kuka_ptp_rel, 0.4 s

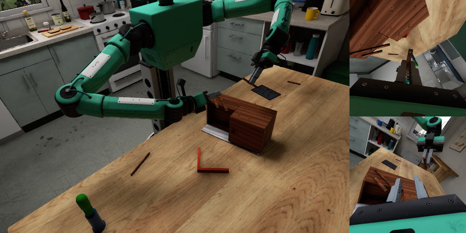R joints 59 68 -77 116 -18 36 -135, 494 -145 1036, 9 99 -13, 77 2 63, 30. L joints 100 39 -105 105 127 -36 94, 568 3 1062, 1 -77 -64, 74 -42 53, 8. Torso joints 654. Base. Camera 1002 -740 1544, -63 47 -61, 65 75 -10

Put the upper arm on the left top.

R: PTP_REL {A1 6.85, A2 8.67, A3 -8.21, A4 4.43, A5 -18.63, A6 1.08, A7 16.72}
L: PTP_REL {A1 6.75, A2 -7.87, A3 -7.89, A4 -2.94, A5 -6.54, A6 -5.81, A7 11.13}
L: GRIP(0.0)
SET_torso({t1 0.8})
